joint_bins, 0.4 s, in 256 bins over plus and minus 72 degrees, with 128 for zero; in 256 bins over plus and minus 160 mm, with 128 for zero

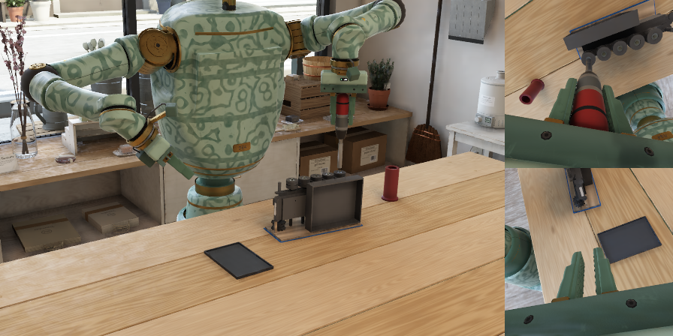R joints 34 81 -31 106 144 -79 133, 432 -330 197, 13 69 -71, 98 -18 0, 14. L joints 120 25 -105 99 139 -99 60, 477 87 271, 0 1 -100, -65 -76 -1, 31. Torso joints 293. Base. Camera 1655 -979 680, -78 53 -32, 56 83 1

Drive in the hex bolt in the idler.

128 128 128 128 128 128 128 32 129 135 129 141 117 135 132 0 128 128 128 128
